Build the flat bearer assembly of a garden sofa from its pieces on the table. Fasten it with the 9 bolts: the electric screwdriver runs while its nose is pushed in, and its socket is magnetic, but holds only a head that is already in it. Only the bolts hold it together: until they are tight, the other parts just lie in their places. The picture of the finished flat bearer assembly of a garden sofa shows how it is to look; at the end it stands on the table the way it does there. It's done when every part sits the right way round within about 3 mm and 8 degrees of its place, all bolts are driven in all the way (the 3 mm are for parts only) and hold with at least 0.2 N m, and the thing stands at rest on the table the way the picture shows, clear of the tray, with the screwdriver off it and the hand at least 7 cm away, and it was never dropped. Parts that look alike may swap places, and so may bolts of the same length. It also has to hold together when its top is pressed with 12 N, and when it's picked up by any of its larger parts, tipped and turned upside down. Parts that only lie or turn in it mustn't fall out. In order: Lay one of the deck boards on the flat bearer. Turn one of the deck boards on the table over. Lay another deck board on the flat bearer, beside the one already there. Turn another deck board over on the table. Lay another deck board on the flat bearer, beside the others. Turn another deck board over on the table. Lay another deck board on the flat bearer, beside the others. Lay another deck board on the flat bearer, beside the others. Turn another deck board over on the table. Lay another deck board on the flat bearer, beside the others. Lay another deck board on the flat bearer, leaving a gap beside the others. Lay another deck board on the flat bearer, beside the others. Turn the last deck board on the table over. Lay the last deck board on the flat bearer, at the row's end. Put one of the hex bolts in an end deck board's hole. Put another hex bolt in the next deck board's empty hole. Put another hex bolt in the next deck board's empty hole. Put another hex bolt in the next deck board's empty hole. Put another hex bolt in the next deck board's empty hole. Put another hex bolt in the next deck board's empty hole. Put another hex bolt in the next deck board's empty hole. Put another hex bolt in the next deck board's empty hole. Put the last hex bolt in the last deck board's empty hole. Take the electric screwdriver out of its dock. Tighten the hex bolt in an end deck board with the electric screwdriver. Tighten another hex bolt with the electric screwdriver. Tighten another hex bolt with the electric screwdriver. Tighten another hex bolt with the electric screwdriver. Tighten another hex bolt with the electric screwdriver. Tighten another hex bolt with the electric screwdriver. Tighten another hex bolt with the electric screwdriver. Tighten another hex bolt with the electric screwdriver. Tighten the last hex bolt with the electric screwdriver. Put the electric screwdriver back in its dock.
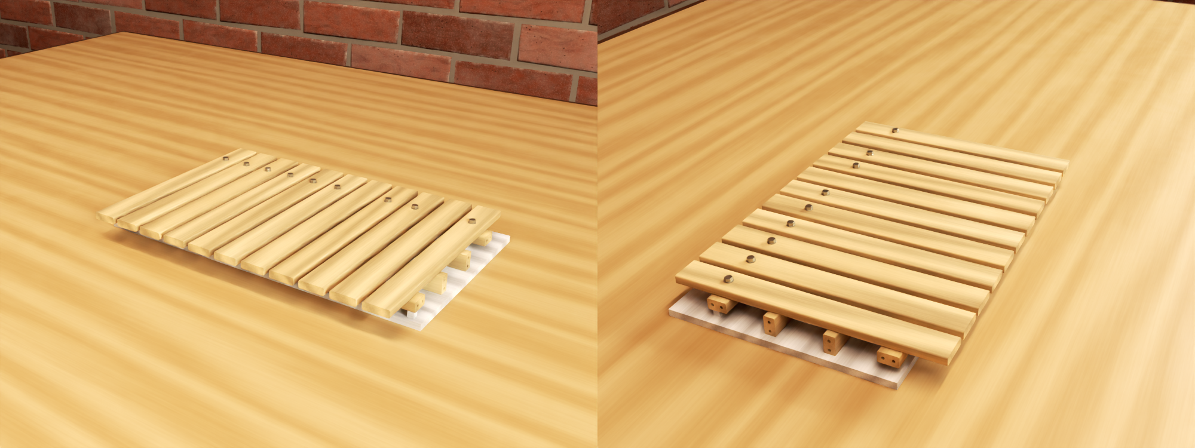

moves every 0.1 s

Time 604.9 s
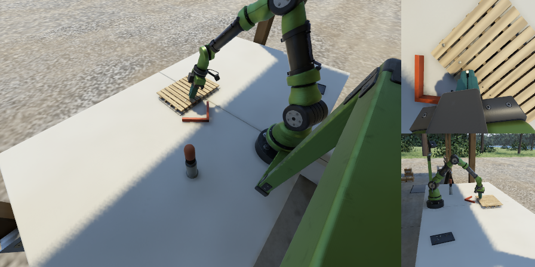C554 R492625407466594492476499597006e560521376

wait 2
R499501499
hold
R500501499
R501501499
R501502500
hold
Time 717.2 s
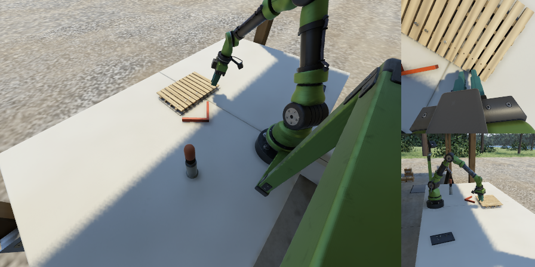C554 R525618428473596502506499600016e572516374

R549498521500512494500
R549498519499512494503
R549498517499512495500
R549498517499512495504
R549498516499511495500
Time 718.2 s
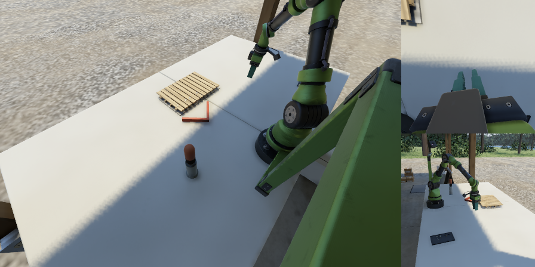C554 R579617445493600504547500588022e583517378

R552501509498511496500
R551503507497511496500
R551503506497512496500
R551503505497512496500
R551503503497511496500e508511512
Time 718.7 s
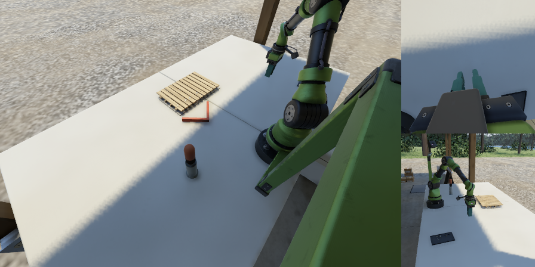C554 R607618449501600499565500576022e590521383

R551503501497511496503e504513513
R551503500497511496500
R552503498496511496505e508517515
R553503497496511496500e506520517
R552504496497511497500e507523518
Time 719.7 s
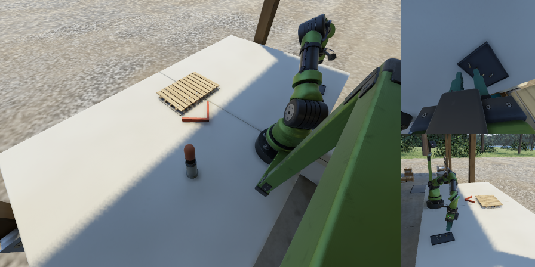C554 R659622444508598483589500545027e602547400

R529510494498506499500
R517508496499503499500e509518504
R508506498499502499500
hold
hold
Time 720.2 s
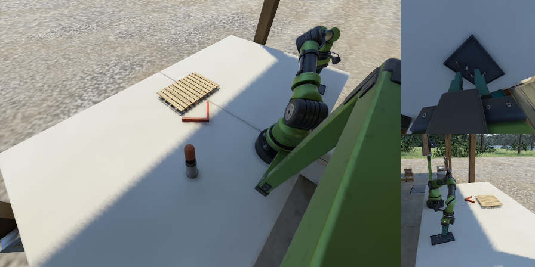C554 R668626443508598480592500539030e607556403

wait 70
R500500500500500500495
R500501500
R500504499500499500483e497503502
R499508499
R499511499500499500500e495507504
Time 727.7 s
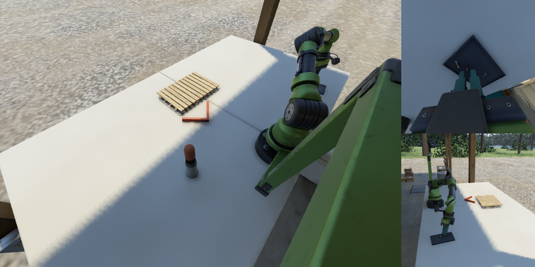C554 R667628442509598480592500540013e606557403

R500511499500499500500
R501509499
R500506500500499500500
R500504500500500500503
R500502500500500500503
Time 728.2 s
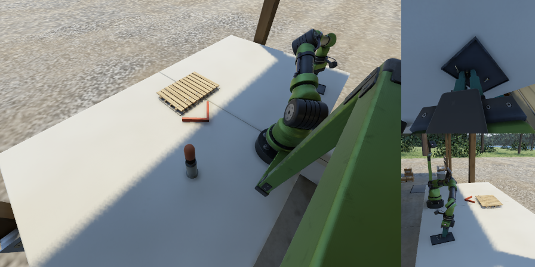C554 R667632442509598480591500541013e605559404

R500501500500500500503
R500500500500500500503
R500500500500500500495
hold
hold
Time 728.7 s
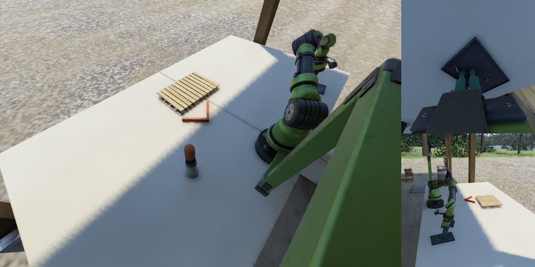C554 R667632442509598480591500541011e605559404

hold
hold
hold
hold
hold
R500499500500500500489
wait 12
R500499500
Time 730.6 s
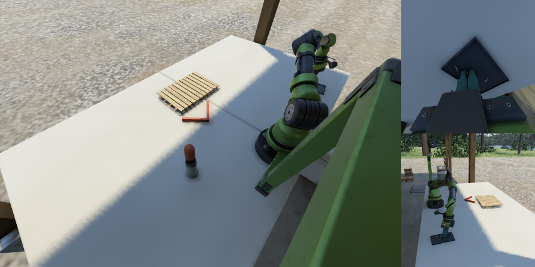C554 R668632442509598480591500541006e605559404

R500496500500499500500
R500492500500497500500
R500491500500493500500
R501492499500488500500
R502496498500484500500
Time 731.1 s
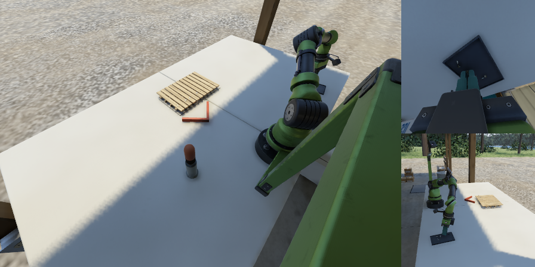C554 R668628442511598482585500553006e604556403

R502499498500482500500
R502500498500481500500
R502500498500481500500
R501502498500482500500e494493499
R501504499500486500500
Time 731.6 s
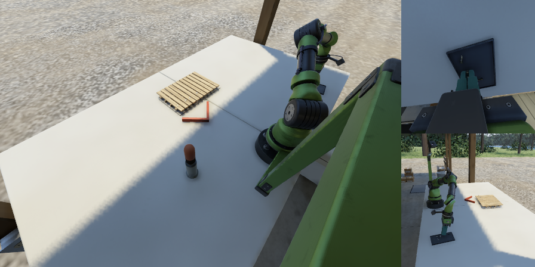C554 R669629441516598486563500578006e601551402

R501507500500492500500
R501509499500497500500
R501507499
R500503500500500500514
R500501501500500500506
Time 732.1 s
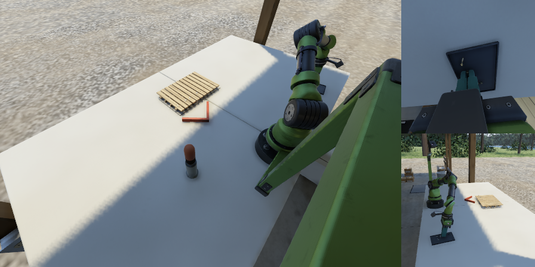C554 R669632441517598487559500581006e601551402

hold
hold
hold
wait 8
R500498500
R500495500500500500504
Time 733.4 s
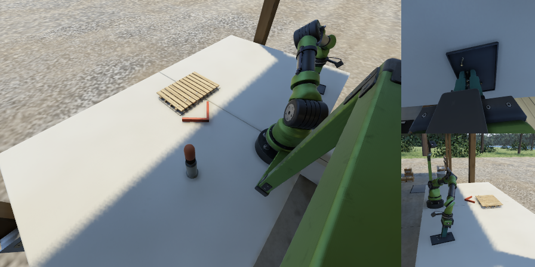C554 R669631441517598487559500581012e601551402

R500491500499500498500
R499489499497500495500
R500491499494500491500
R501495500491500488500
R500498500490500487500
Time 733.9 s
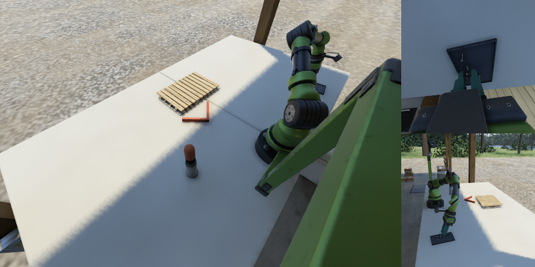C554 R669627441529594479559500581016e596552404

R500498500489500486505
R500498500489500486500
R500498501489500486503
R500497501490500486500
R499497501490500485503
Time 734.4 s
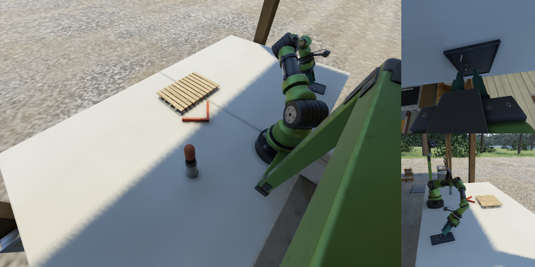C554 R669625441553575461559500581027e588563408

R499497501489500485500
R499497500489500486500
R499497500490500487500e493527503
R499497501491500488503
R499498501493500491500
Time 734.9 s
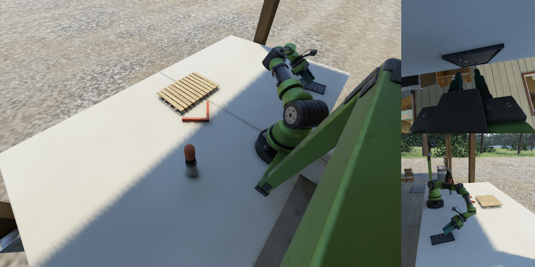C554 R668624442569552450559500581030e584576409

R499498500496500494500
R500498500498500497500
hold
hold
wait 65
R500501500500500500495
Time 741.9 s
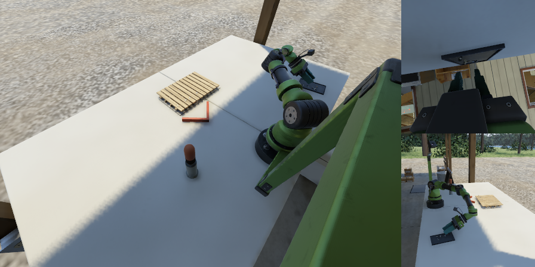C554 R668623442571548449559500581030e584579410

R500503500
R500505499500501500485
R500508498
R500512498500502500500
R499512499500501500497
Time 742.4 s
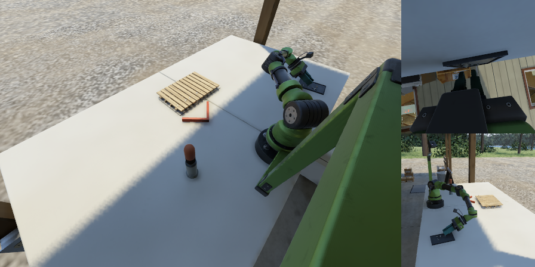C554 R668627441570548447560500580015e585581410

R500510500500501500500
R500506501
R501503500
R500502500
hold
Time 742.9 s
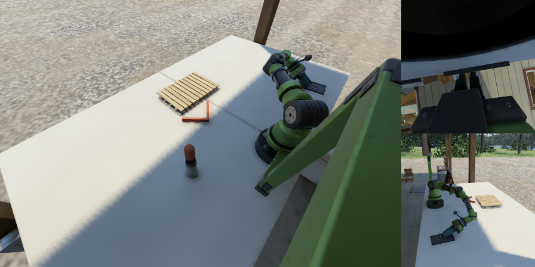C554 R668630441570548447561500579012e586583409

hold
hold
hold
hold
R500500500500500500488
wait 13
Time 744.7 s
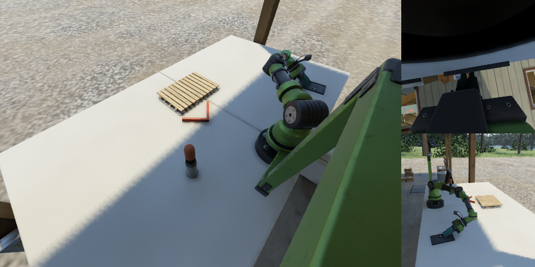C554 R668630441570548447561500579006e586583409

R499497500
R498493500
R490488502502499502500
R479484503503498504500
R465485507505497507500
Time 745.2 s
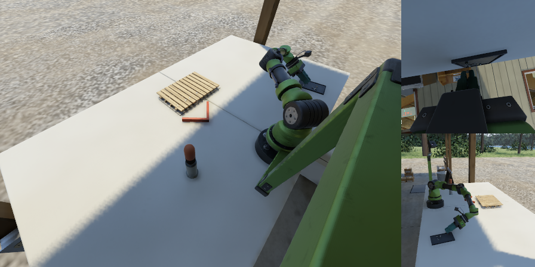C554 R664625442569551449559500580006e581578409

R454488509506497509500
R448491509507497510500e464473491
R447493507507497511500
R447494505507497511500
R446495503507498512500
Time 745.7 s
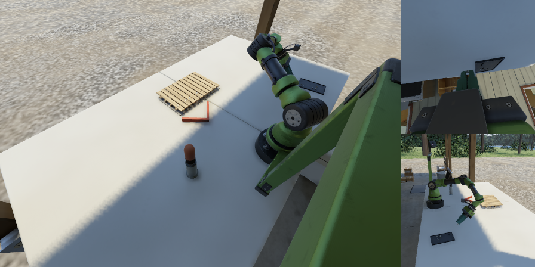C554 R634620446559571462554500584006e562562404

R445495502507498512500e472475483
R445496501507498511500
R444496501507498511500
R443496500507498512500
R443496498506498512500
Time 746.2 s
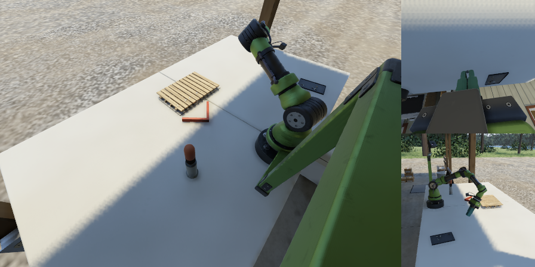C554 R607618446546585474550499586006e549549394

R444495496506498512500e482480477
R445496495506498512500
R446498495506497512500
R446498493506497512500
R446497491506498512500e488482474
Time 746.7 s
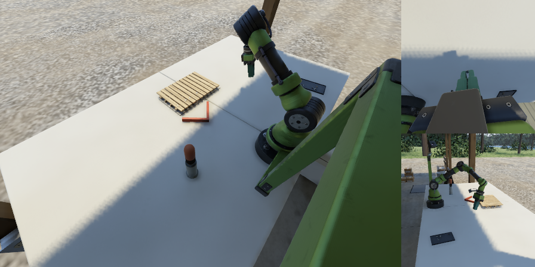C554 R578617443527595486546500589006e541538381

R446498488506498512500
R446499486506498513500
R446499485506497513500e493483472
R446498485506497513500
R445499484506498513500
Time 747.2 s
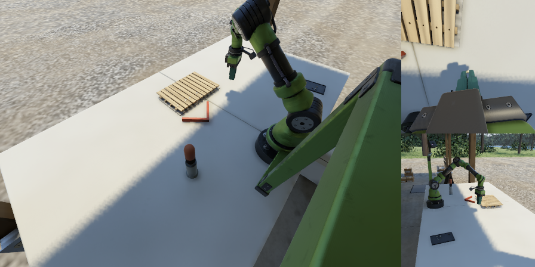C554 R545616435502600500542500591006e536529366

R445499484506498513500
R447500482506497513500e497490475
R448501480506497513500
R450504479505497513500
R452506479505498513500
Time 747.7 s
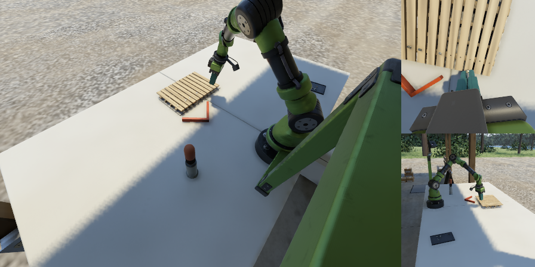C554 R520617426480598509537499593006e536523353

R461508483504498511500
R472509488503498508500e496501493
R485509493
R494508498
R499504500500500501500
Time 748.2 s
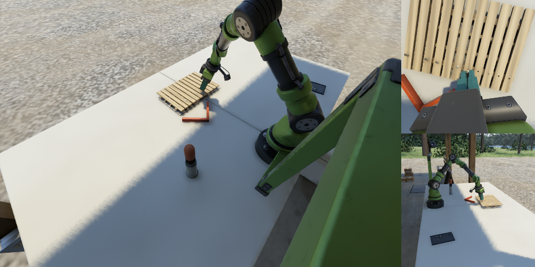C554 R507621420468594512535500594006e534523350

R500501500
hold
R500500500
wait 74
R500501500
R499504500
